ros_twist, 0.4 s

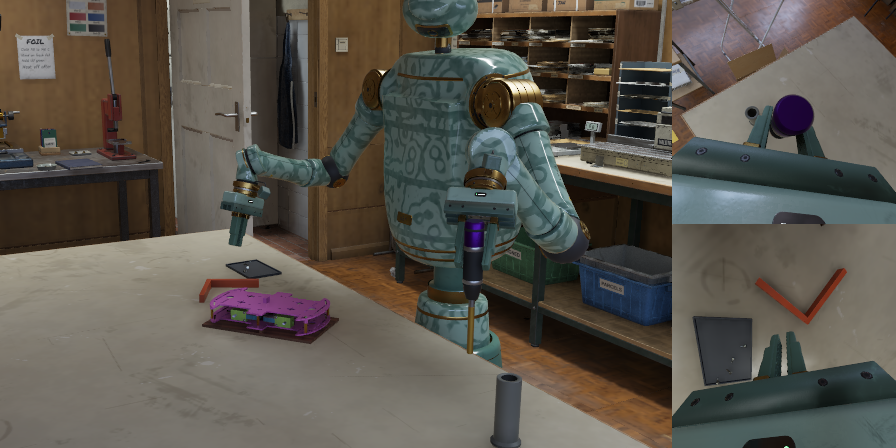R 435 -346 106, 29 14 -95, 87 38 32, 9. L 406 576 281, 50 46 -74, 67 -74 -1, 32. Base. Camera 1194 1558 626, -47 -85 -23, -88 48 1

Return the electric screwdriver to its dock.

right_twist: {linear: {x: 0.000, y: 0.000, z: 0.000}, angular: {x: 0.00, y: 0.00, z: 0.00}}
right_gripper: {position: 0.009}
left_twist: {linear: {x: -0.035, y: 0.171, z: 0.008}, angular: {x: 0.02, y: -0.05, z: 0.27}}
left_gripper: {position: 0.000}
cmd_vel: {linear: {x: 0.000, y: 0.000}, angular: {z: 0.000}}
